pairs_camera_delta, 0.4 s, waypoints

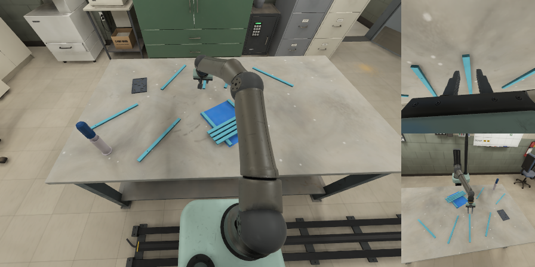R 19 -329 981, 5 5 100, -99 -9 5, 34. Base. Camera 671, 0 -57 -82

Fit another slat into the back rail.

position x=+3 y=+12 z=+41 rotation rx=+0.0 ry=+0.3 rz=+0.4
